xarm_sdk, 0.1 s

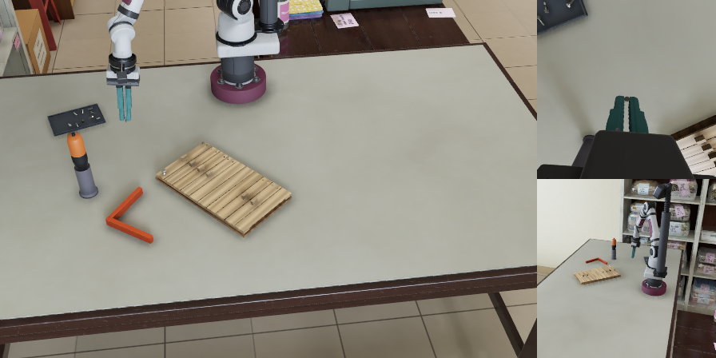R 227 -323 93, 13 -10 -99, 6 99 -10, 6. Camera 1654 -99 1130, -73 8 -67, 12 99 -1
arm.set_servo_cartesian([227.1, -322.7, 93.5, -174.3, 7.8, 177.2])
arm.set_gripper_position(61)

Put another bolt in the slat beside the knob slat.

arm.set_servo_cartesian([247.4, -272.7, 95.0, -175.2, -1.7, 185.2])
arm.set_gripper_position(0)
